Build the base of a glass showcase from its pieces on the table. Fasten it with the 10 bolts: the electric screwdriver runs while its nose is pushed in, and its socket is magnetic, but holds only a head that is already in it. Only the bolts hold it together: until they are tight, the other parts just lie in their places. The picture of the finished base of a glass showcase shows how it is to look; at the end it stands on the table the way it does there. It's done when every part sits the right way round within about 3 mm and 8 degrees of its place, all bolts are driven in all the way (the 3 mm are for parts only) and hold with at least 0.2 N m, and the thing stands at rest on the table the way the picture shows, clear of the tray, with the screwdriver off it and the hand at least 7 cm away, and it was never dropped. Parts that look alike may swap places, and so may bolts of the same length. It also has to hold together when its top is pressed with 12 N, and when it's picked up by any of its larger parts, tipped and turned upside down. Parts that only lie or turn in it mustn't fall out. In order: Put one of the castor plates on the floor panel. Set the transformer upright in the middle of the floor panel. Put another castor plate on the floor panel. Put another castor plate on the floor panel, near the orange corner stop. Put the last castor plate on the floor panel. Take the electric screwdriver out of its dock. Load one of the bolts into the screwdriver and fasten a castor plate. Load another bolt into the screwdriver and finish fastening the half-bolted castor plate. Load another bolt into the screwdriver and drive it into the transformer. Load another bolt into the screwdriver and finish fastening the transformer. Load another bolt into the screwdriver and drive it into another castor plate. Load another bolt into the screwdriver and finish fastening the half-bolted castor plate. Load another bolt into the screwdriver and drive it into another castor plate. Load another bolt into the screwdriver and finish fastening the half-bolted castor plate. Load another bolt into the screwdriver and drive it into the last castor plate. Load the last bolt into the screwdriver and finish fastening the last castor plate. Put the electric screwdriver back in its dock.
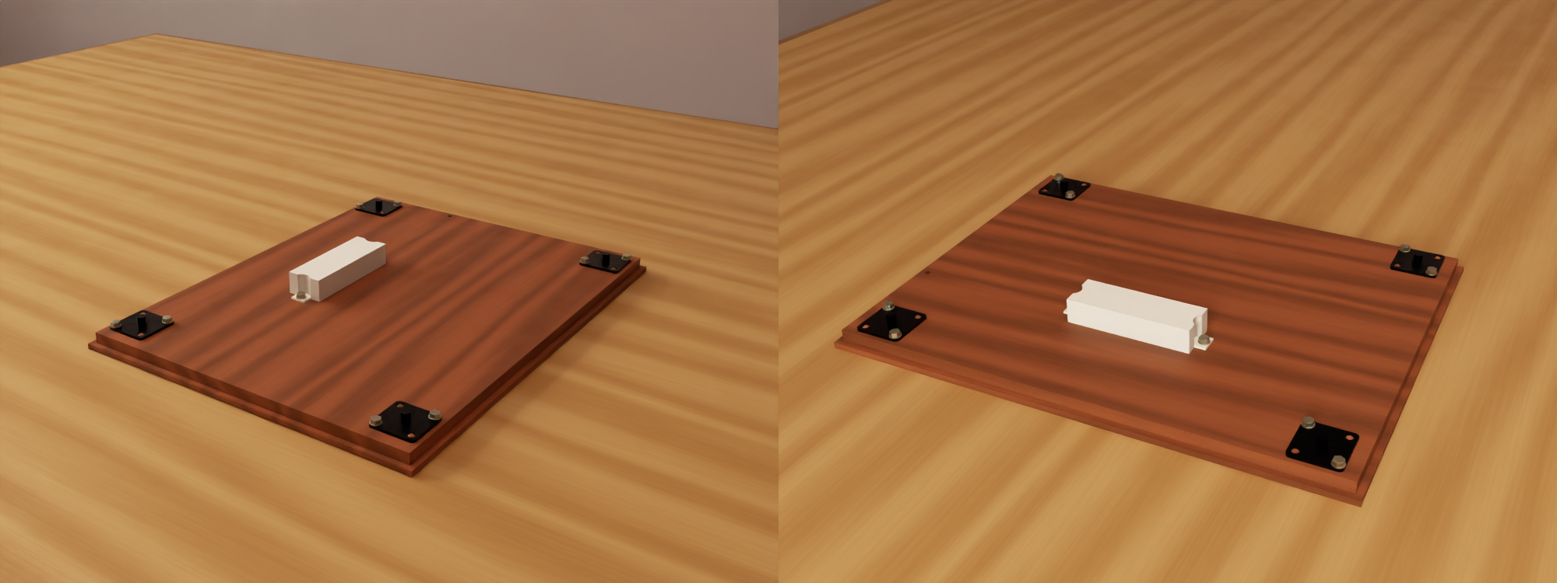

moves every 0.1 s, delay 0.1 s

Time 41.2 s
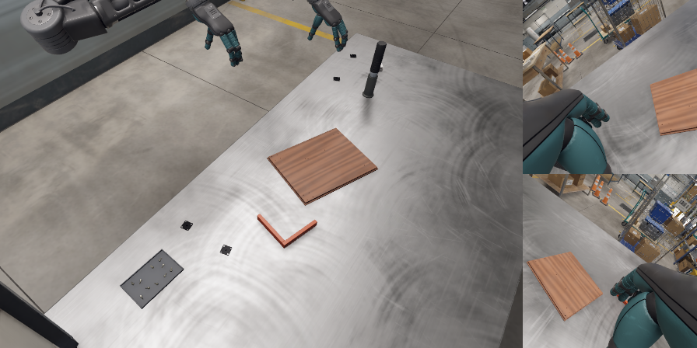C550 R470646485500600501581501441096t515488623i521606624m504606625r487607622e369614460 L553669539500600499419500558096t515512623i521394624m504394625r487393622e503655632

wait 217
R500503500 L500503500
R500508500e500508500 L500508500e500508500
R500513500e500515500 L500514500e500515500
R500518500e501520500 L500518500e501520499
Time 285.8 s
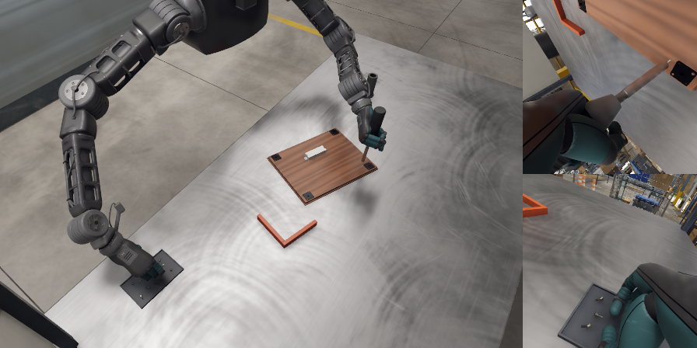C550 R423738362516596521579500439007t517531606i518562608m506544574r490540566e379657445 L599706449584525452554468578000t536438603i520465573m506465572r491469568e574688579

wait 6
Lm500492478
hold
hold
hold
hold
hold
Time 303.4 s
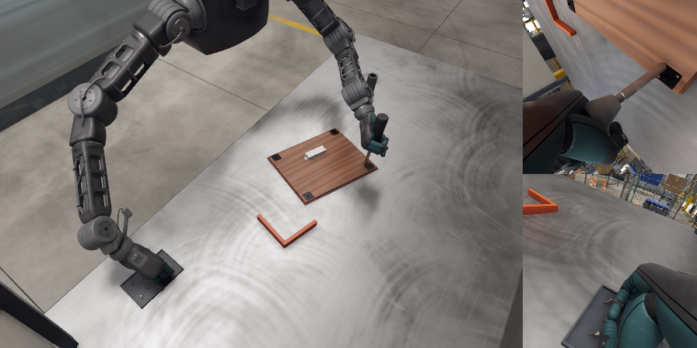C550 R428742362515597522583500445000t518538606i519556608m507543574r490540566e383662444 L602712448584527452555468577000t536438604i520465573m505465572r491470568e574688579

R499503502i500496500
Rt500498500i500499500 Lr499489478
Rt500501499i501497499m500500499r500500499 Lt498488492
Rt500503498i501495497m500500497r500500497
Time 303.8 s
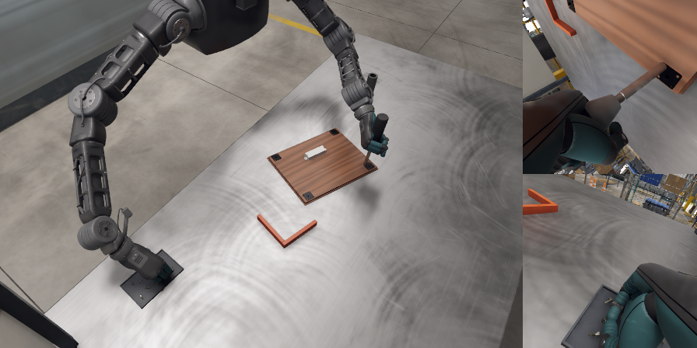C550 R428742362515597522583500445000t518538606i519552608m507543574r490540566e383662444 L602712448584527452555468577000t536438604i520465573m505465572r491470568e574688579

R499501502t500504498
R499498502i501495497m500500497r500500497 Lm501491478
R499494502m500500497r500500497 Lt498489493
R499491501m500500497
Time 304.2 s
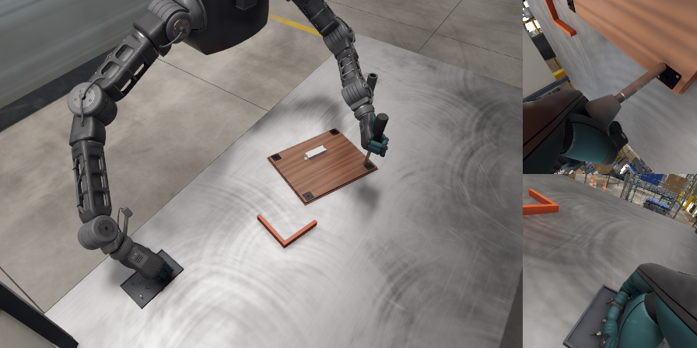C550 R428742363515596522583500445000t518538606i520551607m507543570r490540562e383662444 L602712448584527452555468577000t536438603i520465573m505466572r491470568e574688579

R499489500t500505498m500500497r500500497
R498487500m500500497e494486498 Li501493479
R498490500m500500497r500501497 Lt498489494
R498495500m500500497
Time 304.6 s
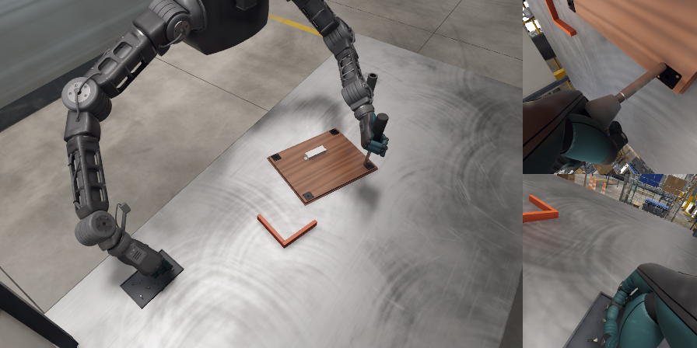C550 R428737363514597522583500445000t518539606i520551608m507544566r490540559e380658444 L602712448584527452555468577000t536438603i520465573m506466572r491470568e574688579

Rr500501498
Rm500501498r500501499
Rr500501499
Rm500501499r500501499
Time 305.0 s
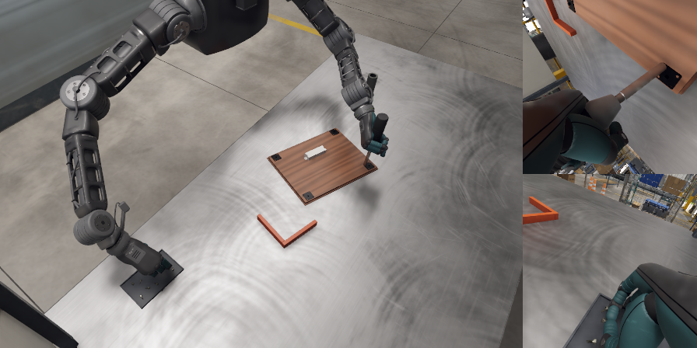C550 R428736363515596522583500445000t518539606i520551608m507544563r490542557e380656444 L602712448584527452555468577000t536438604i519465573m506466572r491470568e574688579

Rt501504497r500501499
Lr500489478
hold
Rt501505498
Ri500496498 Lt497488493
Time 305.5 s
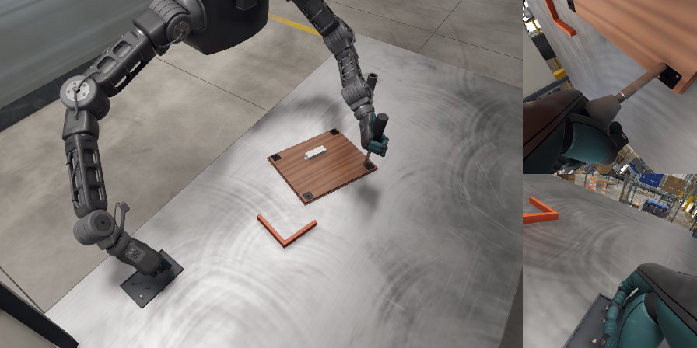C550 R428736363515596522583500445000t518538606i520551607m507545563r490543556e380656444 L602712448584527452555468577000t536438604i519465573m506466572r491470568e574688579

hold
hold
hold
hold
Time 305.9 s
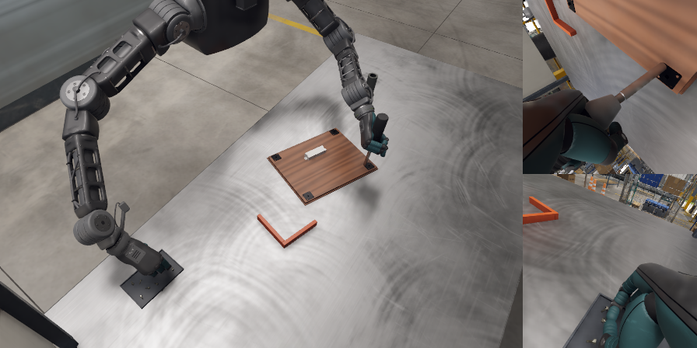C550 R428736363515596522583500445000t518539606i520551608m507545563r490543556e380656444 L602712448584527452555468577000t536438604i519465573m506465572r491470568e574688579

hold
Lm501491479
hold
Lt498488492
hold
hold
hold
hold
hold
hold
Li502493479
Lt498489493
Lm500491478
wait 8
R500499501
R501497501 L499506502
R503493502501500499500t501505497
R510488506504500498500 L499504502
